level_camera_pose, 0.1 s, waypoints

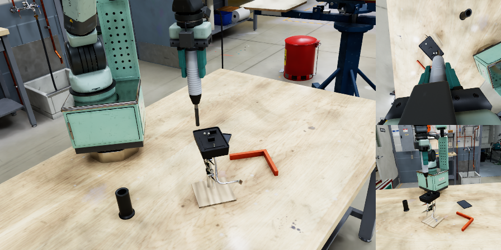R -13 326 861, 0 100 0, -96 0 28, 36. Camera 727, -4 49 87, 100 9 0
R497581465500600500404500528036

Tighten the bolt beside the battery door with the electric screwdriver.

R500584467500600502404500528000
